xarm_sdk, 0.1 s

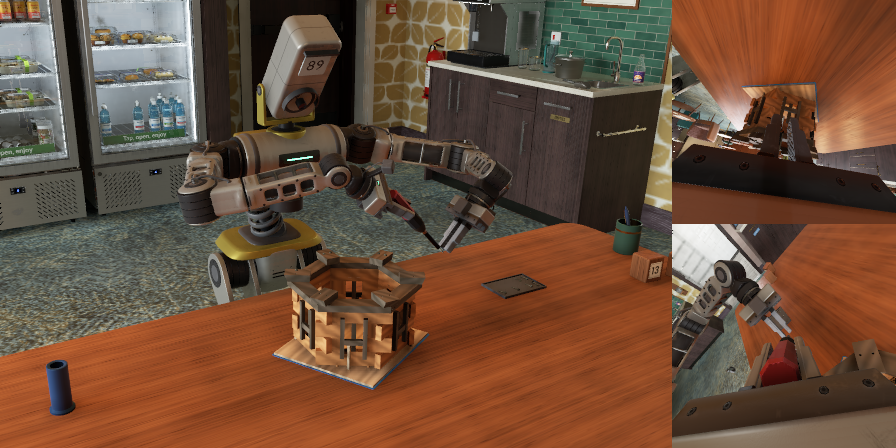R 453 89 303, 10 85 -51, 85 -35 -41, 30. L 442 226 182, -3 -66 -75, 100 1 -5, 12. Base. Camera 1688 -857 827, -80 49 -34, 52 85 1
right.set_servo_cartesian([453.3, 88.6, 302.7, -141.6, -49.2, 36.8])
right.set_gripper_position(229)
left.set_servo_cartesian([441.8, 225.5, 181.6, -176.5, 41.0, 92.6])
left.set_gripper_position(89)
base.move(0.0, 0.0, 0.0)

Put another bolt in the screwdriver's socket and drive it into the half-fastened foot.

right.set_servo_cartesian([452.7, 78.8, 311.0, -143.0, -48.1, 36.9])
right.set_gripper_position(0)
left.set_servo_cartesian([442.0, 237.5, 187.7, -182.0, 39.9, 84.1])
